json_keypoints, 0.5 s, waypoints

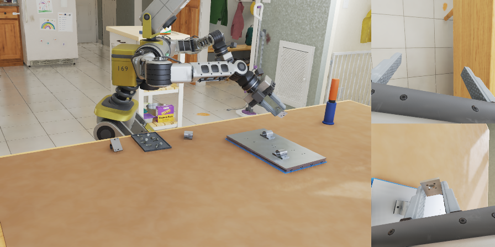R 563 -371 874, 77 -3 -64, 60 -30 74, 29. L 417 227 857, 45 -1 -89, 35 -92 19, 110. Base. Camera 316 -1735 1285, -6 94 -34, 100 8 4
{"right": {"points": [470.9, -368.4, 950.4, 548.7, -364.1, 855.9, 578.3, -378.9, 892.4]}, "left": {"points": [362.7, 228.1, 964.2, 439.3, 167.2, 869.1, 393.8, 286.2, 844.8]}, "base": [0.0, 0.0, 0.000]}

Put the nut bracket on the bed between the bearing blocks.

{"right": {"points": [446.5, -475.0, 923.8, 536.0, -434.4, 854.3, 547.4, -448.5, 863.7]}, "left": {"points": [362.8, 228.0, 964.1, 439.4, 167.2, 869.0, 393.8, 286.3, 844.8]}}
